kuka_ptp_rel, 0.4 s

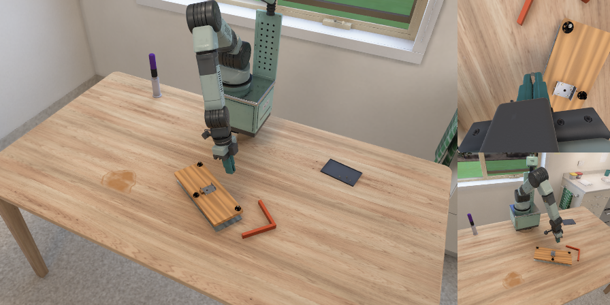R joints 0 41 22 119 -1 15 -70, 402 154 138, 4 26 -97, 100 -7 2, 6. Camera 1369 608 1160, -68 -32 -66, -44 90 1

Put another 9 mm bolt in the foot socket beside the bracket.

PTP_REL {A1 20.19, A2 9.68, A3 10.01, A4 -7.02, A5 -0.04, A6 0.78, A7 -9.82}
GRIP(3.5)
